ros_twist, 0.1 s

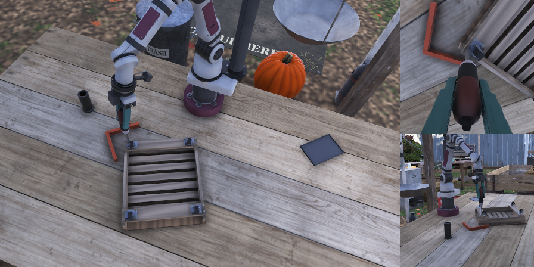R 339 -172 198, 16 -10 -98, 56 83 0, 30. Camera 806 200 986, -54 -13 -83, -33 94 7

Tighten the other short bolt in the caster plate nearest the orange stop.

twist: {linear: {x: 0.000, y: 0.000, z: 0.000}, angular: {x: 0.00, y: 0.00, z: 0.00}}
gripper: {position: 0.000}
